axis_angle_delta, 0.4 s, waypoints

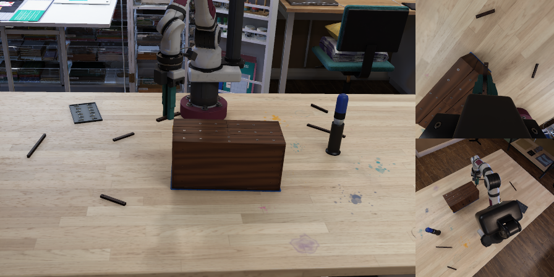R 407 -135 195, 0 -2 -100, -80 -60 1, 8. Camera 1669 -161 808, -87 9 -48, 8 100 4

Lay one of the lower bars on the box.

position: -0.6 6.3 -0.9; rotation: 0.18 -0.07 0.98 4.0; gripper: 0.0
